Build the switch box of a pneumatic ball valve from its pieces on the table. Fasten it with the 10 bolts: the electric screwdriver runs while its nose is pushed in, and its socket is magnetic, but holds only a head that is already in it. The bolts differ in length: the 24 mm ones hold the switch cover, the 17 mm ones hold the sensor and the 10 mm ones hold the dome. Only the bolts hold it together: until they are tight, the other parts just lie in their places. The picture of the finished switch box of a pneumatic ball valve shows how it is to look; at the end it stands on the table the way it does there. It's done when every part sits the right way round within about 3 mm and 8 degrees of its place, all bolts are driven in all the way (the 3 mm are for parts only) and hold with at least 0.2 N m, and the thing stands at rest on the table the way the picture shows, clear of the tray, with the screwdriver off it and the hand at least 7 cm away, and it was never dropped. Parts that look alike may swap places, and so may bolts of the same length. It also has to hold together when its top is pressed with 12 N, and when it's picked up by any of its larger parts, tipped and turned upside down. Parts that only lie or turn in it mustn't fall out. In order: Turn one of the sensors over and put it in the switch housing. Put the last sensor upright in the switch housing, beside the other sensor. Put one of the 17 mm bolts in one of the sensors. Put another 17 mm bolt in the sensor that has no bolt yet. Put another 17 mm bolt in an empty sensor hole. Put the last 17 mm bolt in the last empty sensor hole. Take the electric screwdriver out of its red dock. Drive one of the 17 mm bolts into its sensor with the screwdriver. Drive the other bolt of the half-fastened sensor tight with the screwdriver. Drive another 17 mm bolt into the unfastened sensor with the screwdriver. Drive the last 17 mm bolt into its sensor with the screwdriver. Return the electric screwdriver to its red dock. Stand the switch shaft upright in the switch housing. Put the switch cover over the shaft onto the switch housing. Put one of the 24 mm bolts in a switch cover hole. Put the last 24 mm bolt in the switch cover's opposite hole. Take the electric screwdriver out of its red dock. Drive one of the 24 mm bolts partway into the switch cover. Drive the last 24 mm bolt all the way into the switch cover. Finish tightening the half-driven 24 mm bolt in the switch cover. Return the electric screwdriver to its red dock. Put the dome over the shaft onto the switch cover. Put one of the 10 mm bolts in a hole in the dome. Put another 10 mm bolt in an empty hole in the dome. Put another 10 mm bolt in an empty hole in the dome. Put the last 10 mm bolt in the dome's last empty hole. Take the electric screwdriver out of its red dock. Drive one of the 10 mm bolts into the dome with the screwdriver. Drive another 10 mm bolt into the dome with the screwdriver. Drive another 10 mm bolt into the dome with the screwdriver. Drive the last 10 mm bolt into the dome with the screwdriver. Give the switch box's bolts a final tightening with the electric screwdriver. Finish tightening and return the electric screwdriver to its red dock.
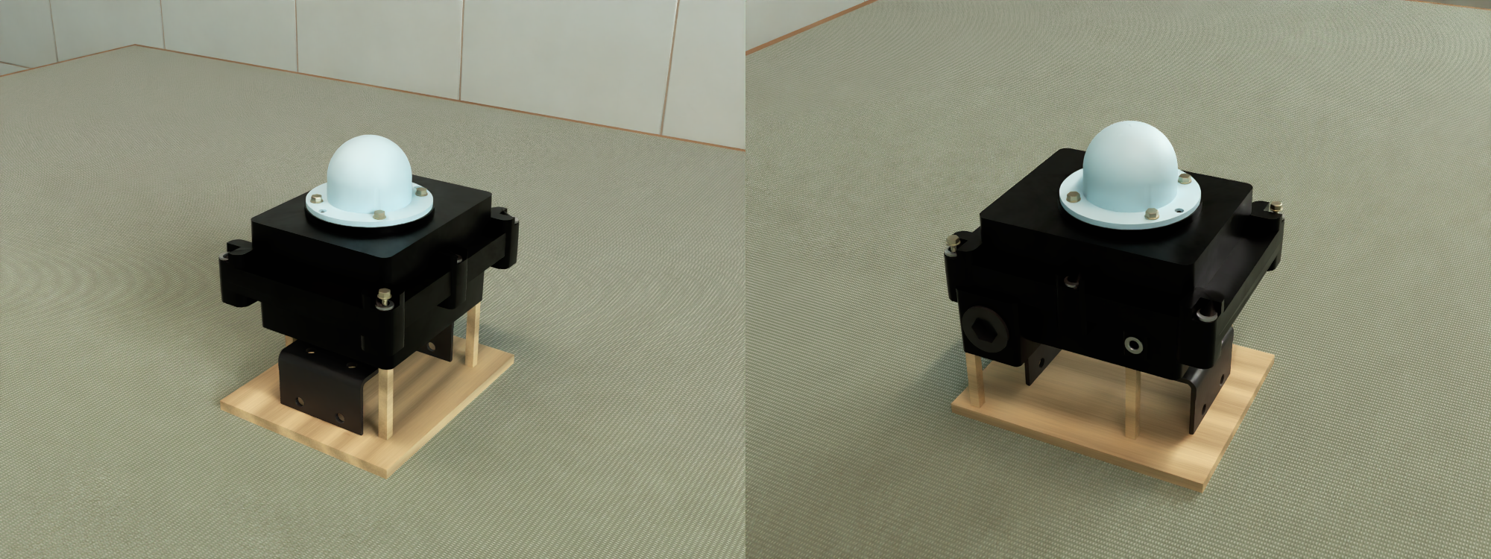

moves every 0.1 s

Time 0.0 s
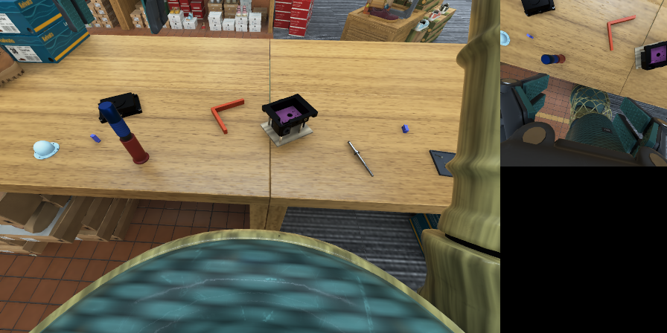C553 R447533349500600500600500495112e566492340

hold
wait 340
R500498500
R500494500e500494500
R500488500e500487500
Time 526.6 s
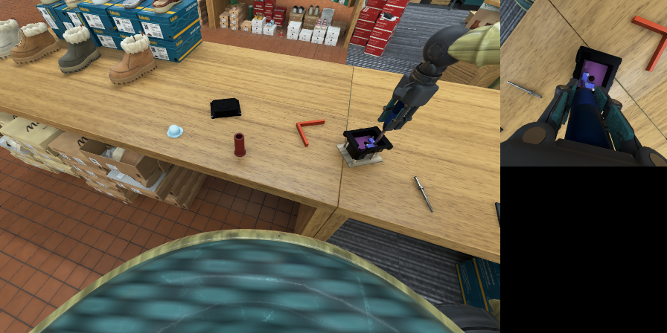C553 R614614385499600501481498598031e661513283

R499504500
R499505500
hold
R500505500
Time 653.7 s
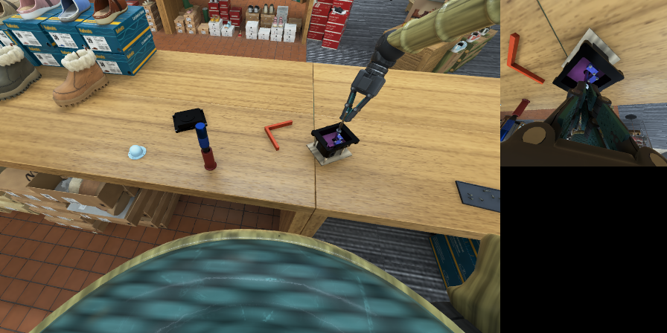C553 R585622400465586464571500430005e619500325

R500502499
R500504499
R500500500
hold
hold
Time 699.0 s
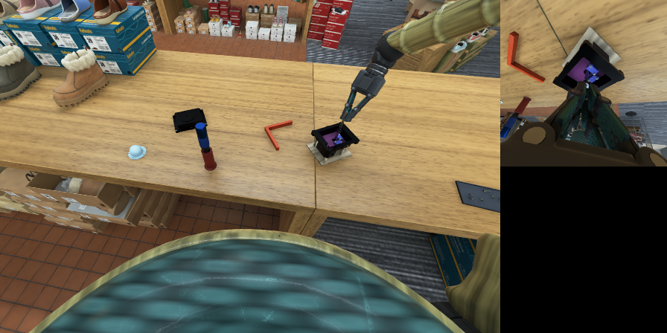C553 R585622401463584461571499430005e618501327

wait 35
R499499500
hold
hold
hold
R500501500
R500502499
R500500500
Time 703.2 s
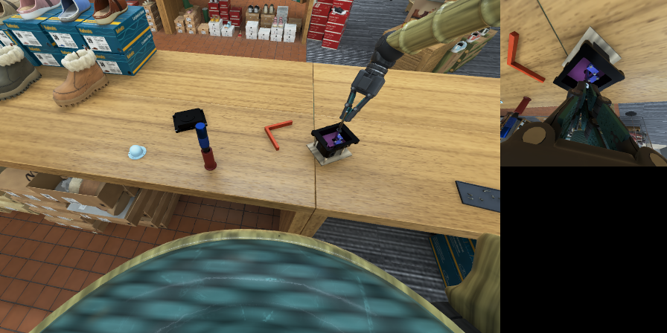C553 R585622401463584461571499430005e618501327

hold
hold
hold
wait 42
R500499499
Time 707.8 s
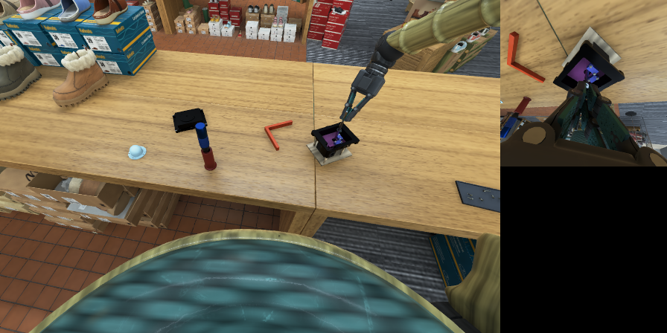C553 R585622401463584461571499430005e618501327

R500498499
hold
R499500500
R499501501
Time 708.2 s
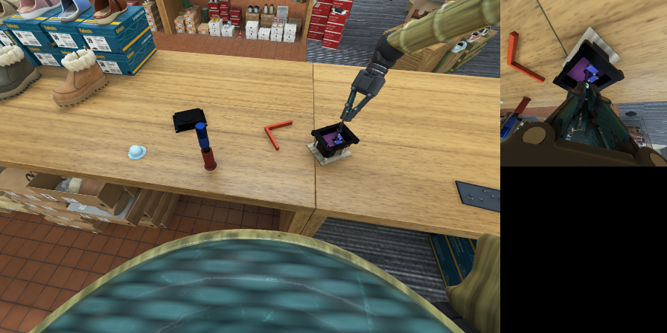C553 R585622401463584461571499430005e618501327

R499502501
R500503500
R500499500
hold
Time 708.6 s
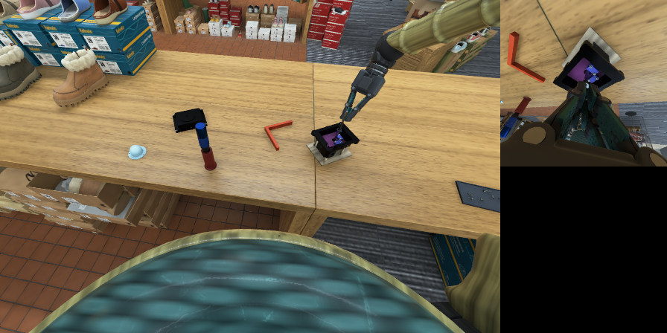C553 R585622401463584461571499430005e618502327

hold
R499500499
hold
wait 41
R499499500
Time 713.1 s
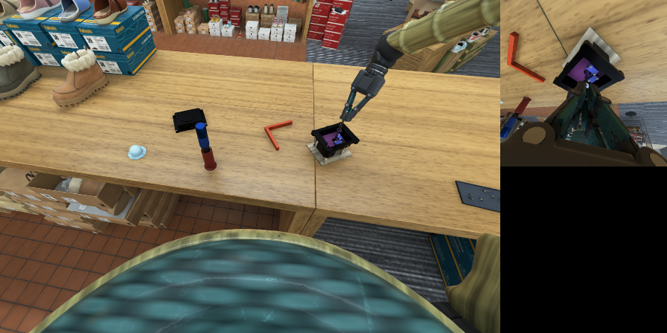C553 R585622401463584461571499430005e618501327

R499498500
R500499500
hold
R500502499
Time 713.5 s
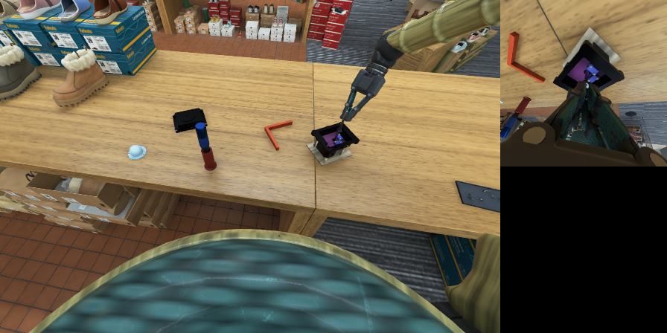C553 R585622401463584461571499430005e618501327

R499503499
R499499500
hold
hold
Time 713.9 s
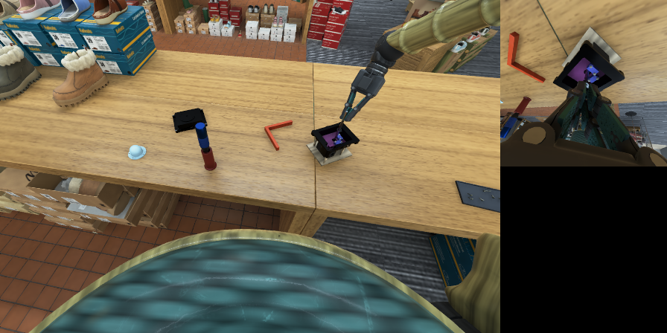C553 R585622401463584461571499430005e618501327

hold
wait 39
R500499500499500501500
hold
R500501500
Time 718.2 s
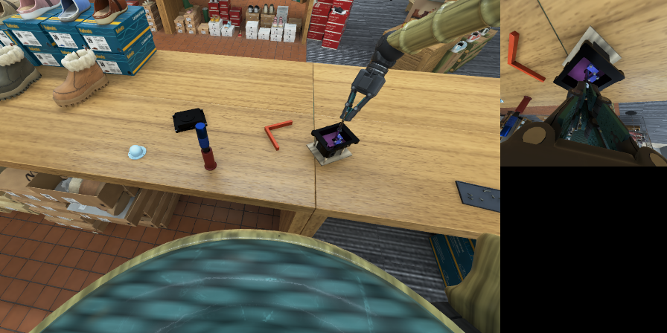C553 R585622401462584461571499430005e618502327

hold
R499501499
R499499500
hold
hold
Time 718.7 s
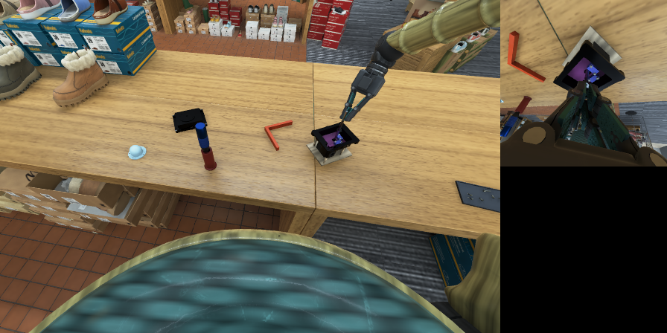C553 R585622401462584461571499430005e618502328

hold
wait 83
R500499499
R499497499499500501500
R499497498498500503500
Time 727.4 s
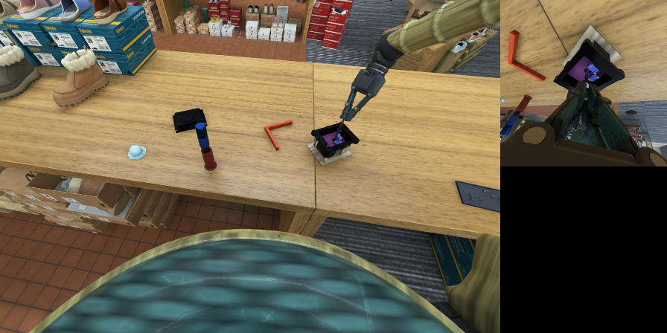C553 R585621401461583460571499430005e618502328

R499500498498500504500
R499501499498500504500
hold
hold
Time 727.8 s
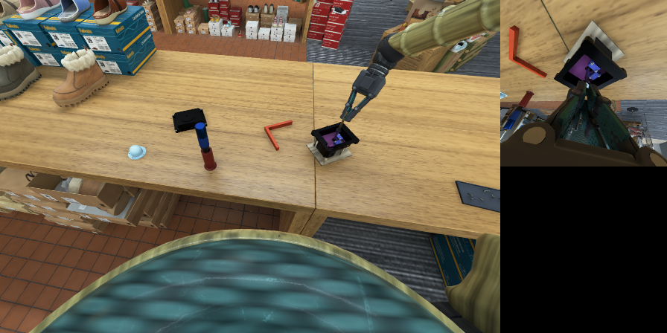C553 R585622400458580458571501430005e620504328

R499499499
hold
hold
hold
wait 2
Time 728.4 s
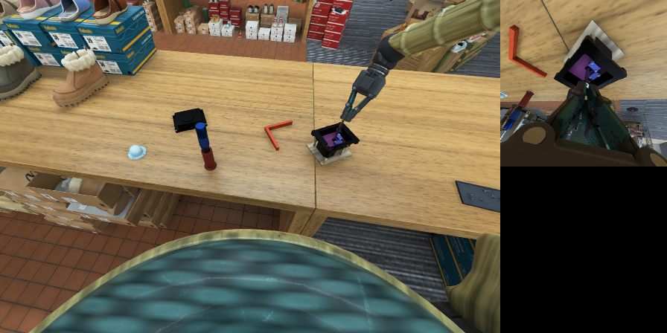C553 R585622400458580458571501430005e620504328

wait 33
R499501500
hold
R499501499
R500501499
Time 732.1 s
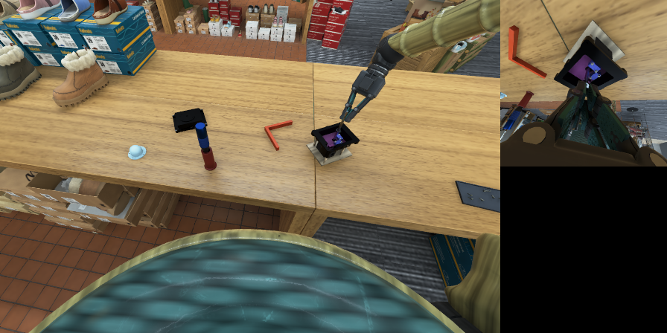C553 R585622400458580458571501430005e620504328

R500501499
R500502500
R499502500
R499502500
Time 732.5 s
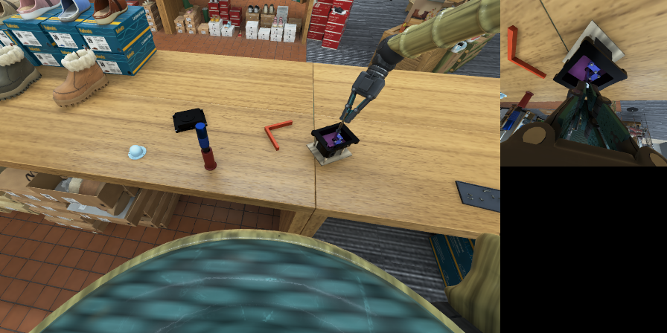C553 R585623400458580458571501430005e620505328

R499499499
hold
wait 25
R500499500
hold
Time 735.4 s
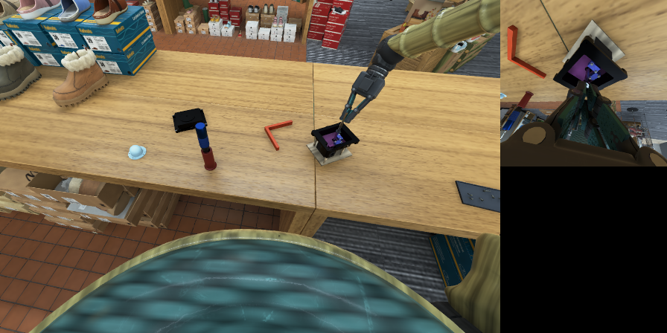C553 R585623400458580458571501430005e620505328

hold
R500500499
R500501499
hold
R499502500
R499504500
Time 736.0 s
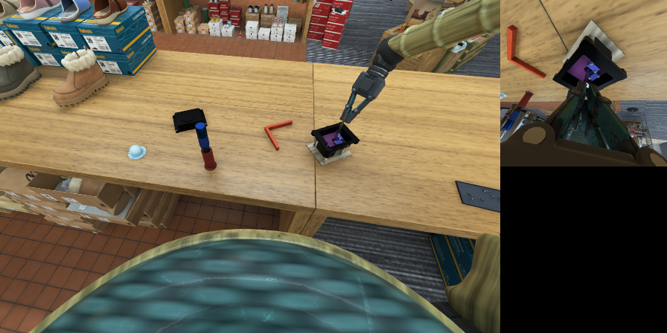C553 R585623400458580458571501430005e621505328

R500499500
hold
hold
hold
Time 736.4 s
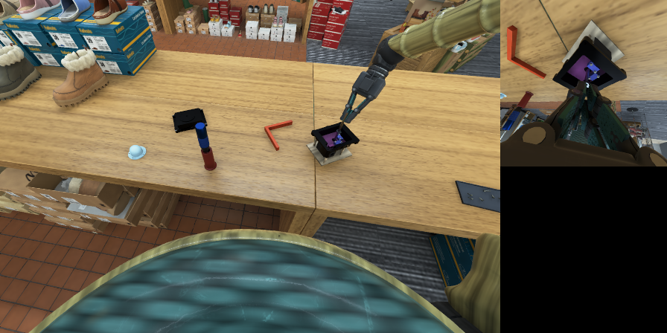C553 R585623400458580458571501430005e620505328

hold
R499500500
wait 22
R500499500
R500498500
R499499500
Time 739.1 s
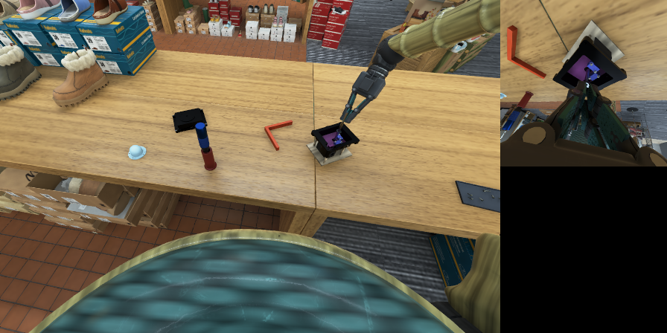C553 R585623400458580458571501430005e620504328

hold
hold
R499501499
R499502499
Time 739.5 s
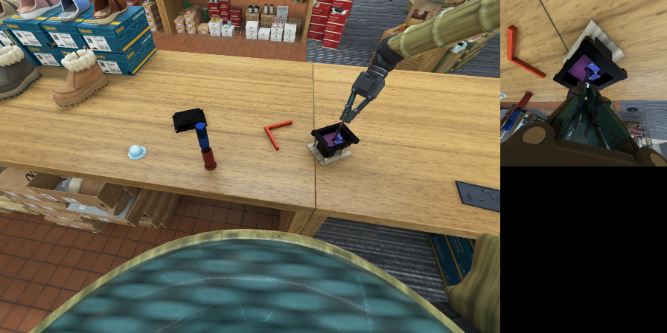C553 R585623400458580458571501430005e620505328

R500499500
R500499500
hold
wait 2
R499500500
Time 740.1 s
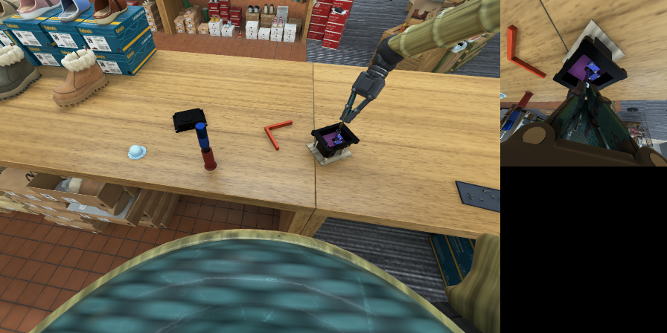C553 R585623400458580458571501430005e620504328

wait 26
R499499499
R499498499
R498498500
R498500500
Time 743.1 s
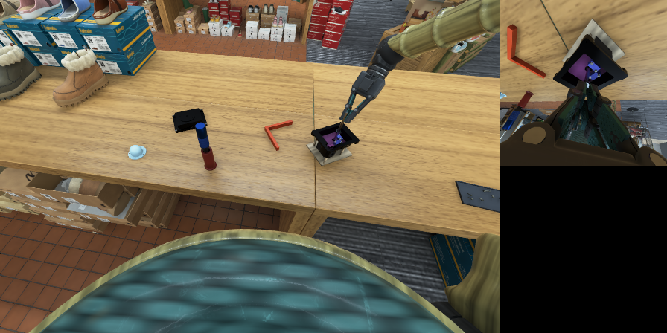C553 R585623400458580458571501430005e620504328

R499501500
R500502500
hold
R500502500
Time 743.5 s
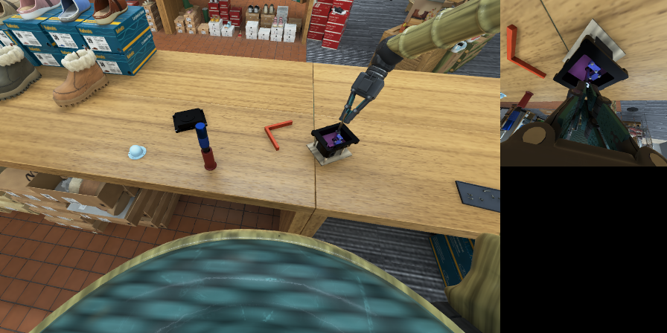C553 R584623400458580458571501430005e620505328

R500503500
R500504500
R499505500
R499505500
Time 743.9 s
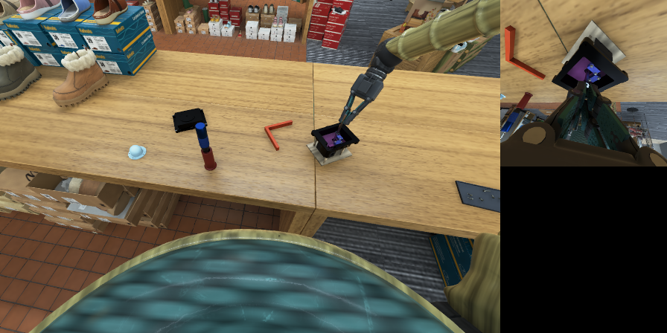C553 R585625400458580458571501430005e620505329

R499504500
R499504500
R499504500
R500503500
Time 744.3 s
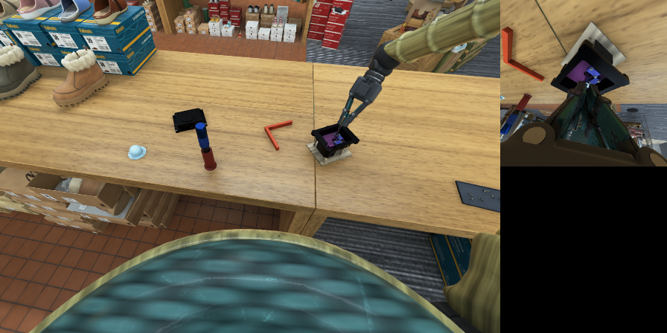C553 R584627400458580458571500430005e620507330

R500502500
R499503500
R499504500
R500505500
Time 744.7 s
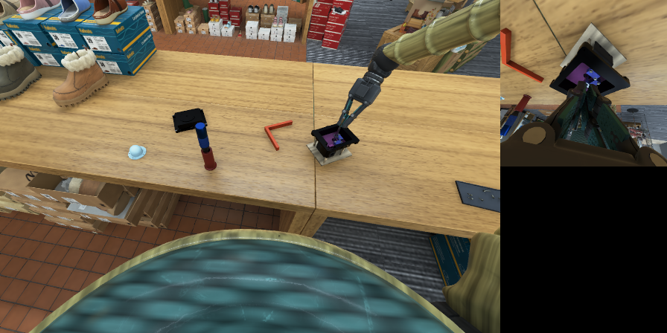C553 R584629400458580458571500430005e620507331

R500505499
R500505499
R499505500
R499505500
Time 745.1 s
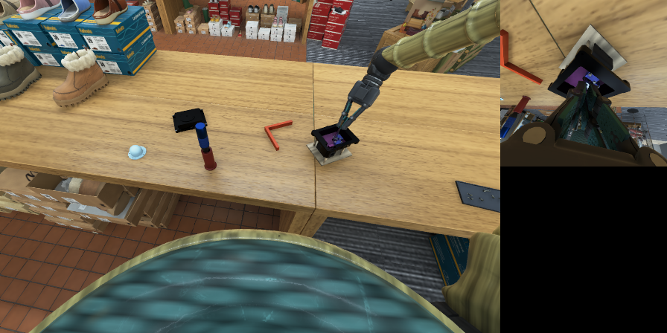C553 R585631400458580458571501430005e620509331

R499504500
R500503500
R500503500
R499503500
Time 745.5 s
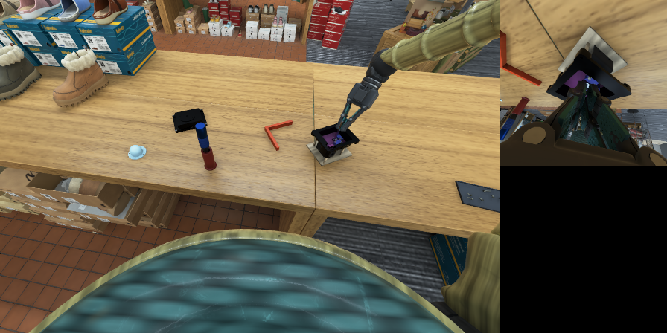C553 R585633400458580458571501430005e620510332

hold
R499499500
hold
hold
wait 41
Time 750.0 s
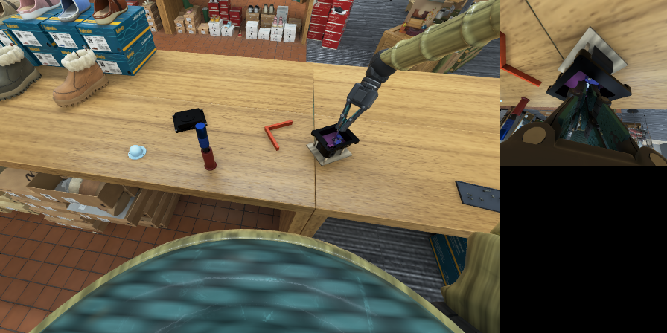C553 R585633400458580458571500430005e620510332

R499500499500500500514
R499500499500500500510
hold
hold
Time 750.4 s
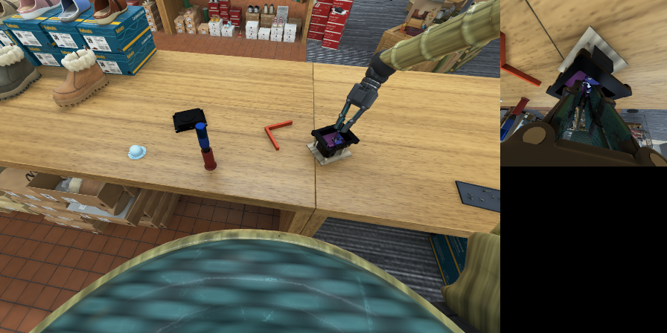C553 R584633400458580458571500430016e620510332

R501498501
R505493505
R508486509
R508479509
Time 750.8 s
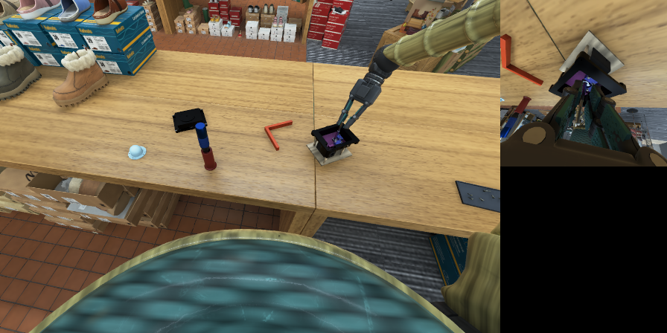C553 R587629402458580458571500430016e620509332

R507475507
R505478504
R503485503
R501493502
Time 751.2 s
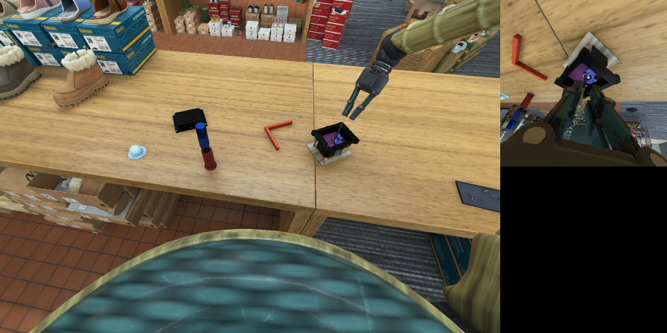C553 R589621404458580458571501430016e619506330

hold
hold
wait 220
R500498500500500500540
R498489500500500500540
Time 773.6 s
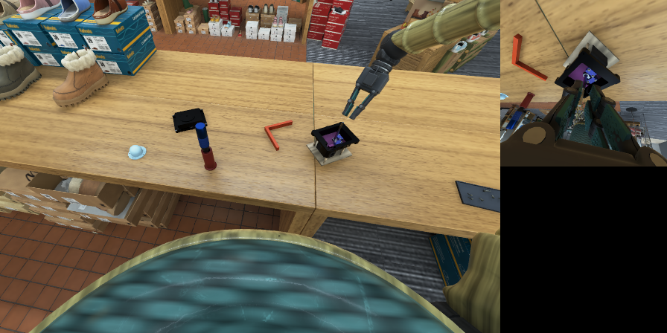C553 R589621404458580458571500430017e619506330

R495478501501498500540
R480476504502491498540
R463482508503483497540e471490512
R450493510504477496531
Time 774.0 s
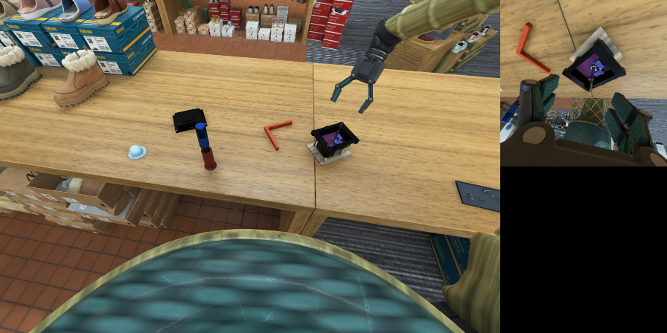C553 R581613406465582455580501440100e612501331

R447501509505475497500
R447504508505474498500
R447504509506474498500e458500518
R446504510506475498500
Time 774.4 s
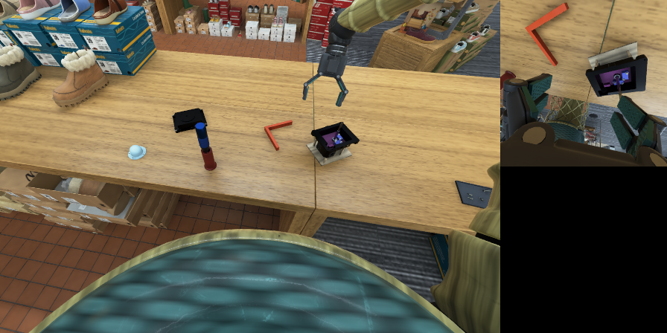C553 R558614410487587452597501475105e594500339

R446502511506475499500
R446502511507475500500
R447504511507475500500e463502511
R446504511506475501500
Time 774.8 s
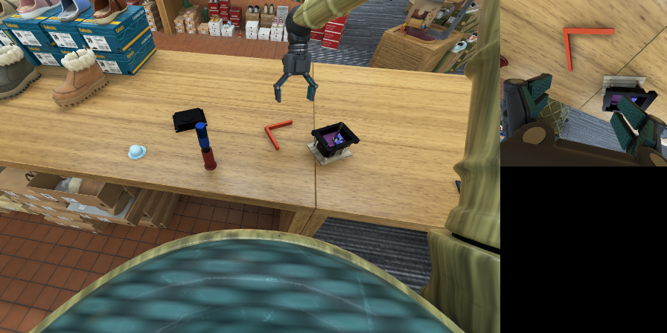C553 R535615415505591459599500513105e576500345

R446503512506475502500
R446503513506475502500
R446504512506475503500e467508508
R447505512506475503500
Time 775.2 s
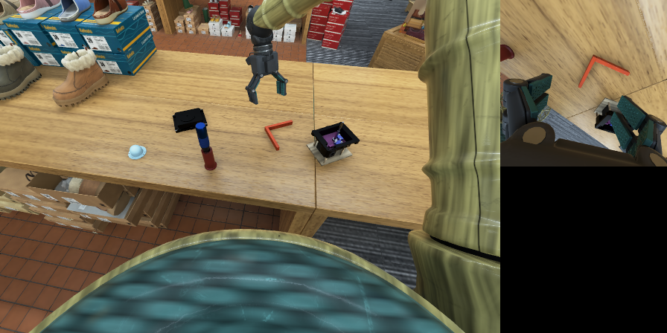C553 R515616420515594469590500545105e560503349

R448504513506475504500
R447504512505475504500e473511507
R446504512505475505500
R447506512504475506500
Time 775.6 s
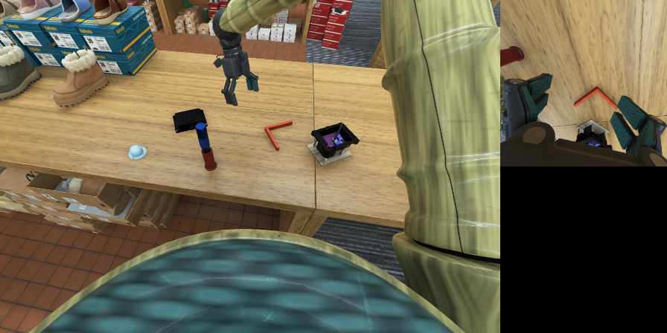C553 R489619426519597484563500578105e547509352

R447506511504475506500
R447504511504475506500
R447503511503475506500e478520506
R448503511502475506500
